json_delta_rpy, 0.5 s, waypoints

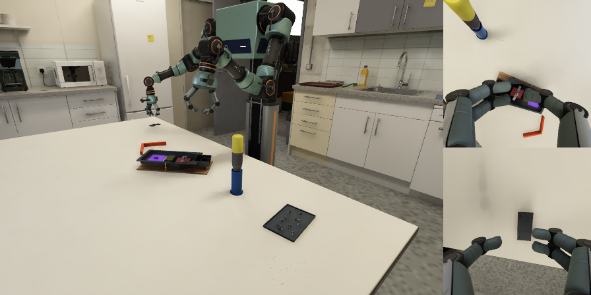R 346 -597 832, -1 11 -99, 17 -98 -11, 44, tips 0 -31 130, 12 29 131, -12 30 131. L 542 272 1027, 25 1 -97, 89 -41 22, 18, tips 0 18 129, 12 -17 130, -12 -17 130. Base. Camera 1042 1013 1221, -59 -73 -35, -78 63 0

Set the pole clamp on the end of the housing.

{"right": {"position": {"x": -8.2, "y": -13.9, "z": -53.6}, "rotation": {"roll": 0.2, "pitch": 0.2, "yaw": -4.1}, "thumb": {"thumb_x": 0.0, "thumb_y": 0.1, "thumb_z": 0.0}, "index": {"index_x": 0.0, "index_y": 0.0, "index_z": -0.1}, "middle": {"middle_x": 0.0, "middle_y": 0.1, "middle_z": -0.1}}, "left": {"position": {"x": -0.1, "y": 0.2, "z": -0.1}, "thumb": {"thumb_x": 0.0, "thumb_y": 0.3, "thumb_z": 0.0}, "index": {"index_x": 0.0, "index_y": -0.1, "index_z": -0.1}, "middle": {"middle_x": 0.0, "middle_y": -0.1, "middle_z": -0.1}}, "base": {"forward": 0.0, "left": 0.1, "turn_left": 0.0}}
